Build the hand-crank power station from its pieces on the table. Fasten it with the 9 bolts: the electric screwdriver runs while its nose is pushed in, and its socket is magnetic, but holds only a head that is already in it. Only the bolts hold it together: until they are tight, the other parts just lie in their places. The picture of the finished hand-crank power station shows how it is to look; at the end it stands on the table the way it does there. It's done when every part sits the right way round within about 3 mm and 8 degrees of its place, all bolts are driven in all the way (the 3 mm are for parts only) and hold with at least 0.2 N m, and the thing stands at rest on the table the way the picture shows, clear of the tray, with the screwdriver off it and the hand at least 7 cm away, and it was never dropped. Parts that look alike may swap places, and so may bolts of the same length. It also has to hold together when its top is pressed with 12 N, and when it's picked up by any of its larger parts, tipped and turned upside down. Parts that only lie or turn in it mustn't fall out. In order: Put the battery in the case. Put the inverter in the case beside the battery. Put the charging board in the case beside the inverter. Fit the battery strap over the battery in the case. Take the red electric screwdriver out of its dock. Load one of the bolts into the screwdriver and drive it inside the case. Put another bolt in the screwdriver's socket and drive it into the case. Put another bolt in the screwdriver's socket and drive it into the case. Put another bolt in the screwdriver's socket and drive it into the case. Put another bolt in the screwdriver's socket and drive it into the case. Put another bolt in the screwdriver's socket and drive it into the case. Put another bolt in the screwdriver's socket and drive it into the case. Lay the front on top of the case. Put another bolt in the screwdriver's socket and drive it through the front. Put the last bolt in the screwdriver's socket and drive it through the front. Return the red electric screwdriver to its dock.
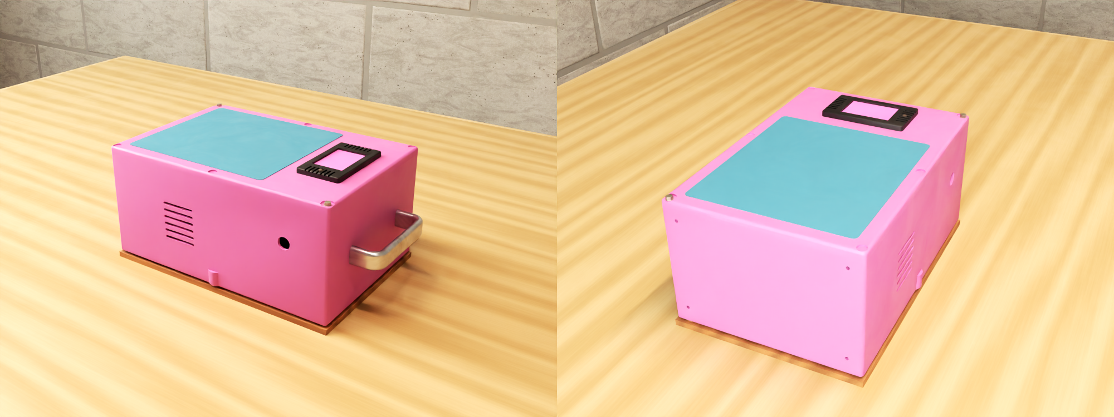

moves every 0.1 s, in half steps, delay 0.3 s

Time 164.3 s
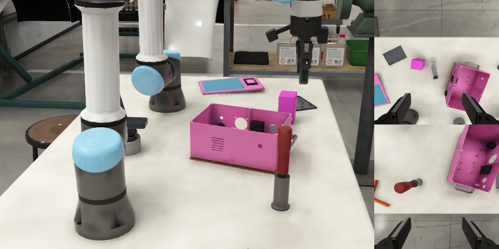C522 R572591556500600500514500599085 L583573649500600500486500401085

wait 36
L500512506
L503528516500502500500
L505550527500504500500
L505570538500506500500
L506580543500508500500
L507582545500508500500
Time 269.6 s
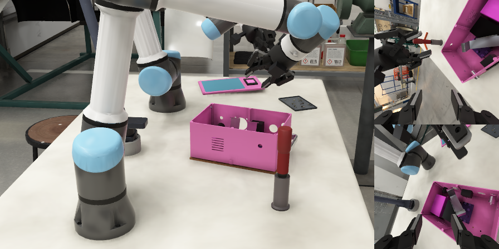C522 R548606597452569553584553507052 L563599628530558425478581554052

R515550499500476472500 L514504550518474520500
R509554503500480477500 L513504552520474522500
R503556510501484481500 L513502552520474522500
R493544514500492487500 L513502552518474520500
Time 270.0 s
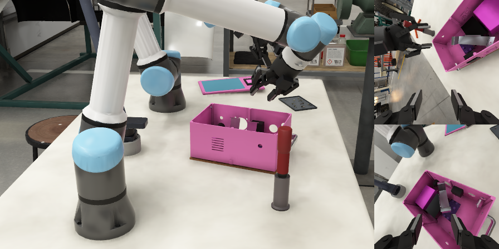C522 R553618596458578546591534525052 L566600640533572439456569557052

R489530513 L513502552518474520500
R493516506 L514502550518474520500
L514502550518474520500
L514504550518474521500
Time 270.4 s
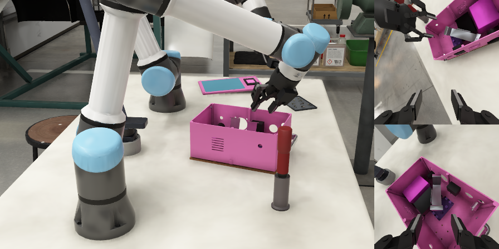C522 R552629598463583542591524535052 L569601652531584455434553554052

L514504550518474521500
L511504551518474521500
L511502551518474520500
L513502552518476520500
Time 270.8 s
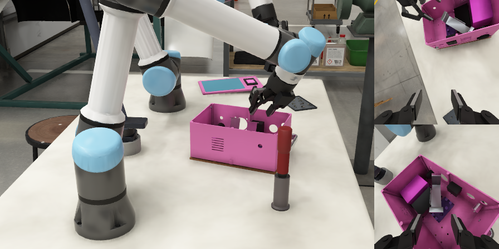C522 R552630599463583542591523534052 L572601663524593472418535544052

L514502550518476521500
L512504549518474521500
L510502547516476519500
L509502538513482516500
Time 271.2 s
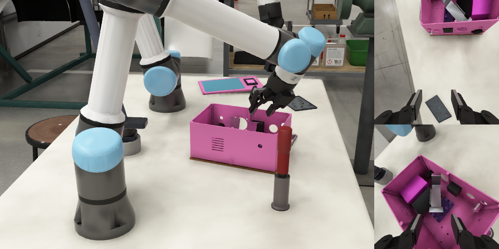C522 R552630599463583542591523534052 L574602674514598487406517531052

L506502524508486512500
L504502512
hold
L500500500502500501500
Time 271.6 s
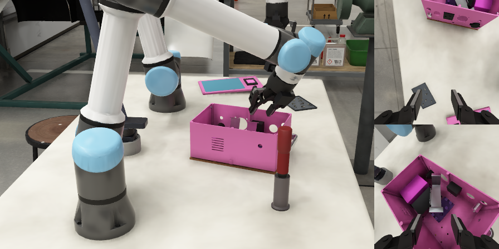C522 R552630599463583542591523534052 L576602684502600499401502516052

hold
hold
hold
hold
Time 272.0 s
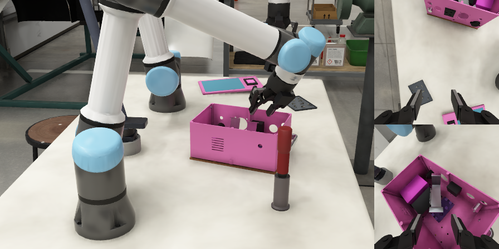C522 R552630599463583542591523534052 L576603684500600500401500514052

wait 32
R499500502
R493512508
R486526516504500501500
R486528516
R489524513
R492516510
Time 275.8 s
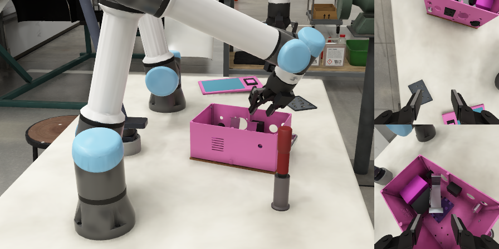C522 R551632600463583542591523534052 L576603684500600500401500514052

R493516508
R493514508
R493514508
R495512507
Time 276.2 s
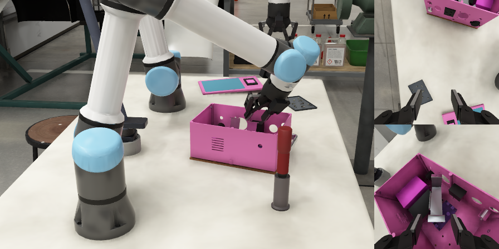C522 R549636603463582543591523534052 L576603684500600500401500514052

R495512507
R493512506
R494508504
R497504501
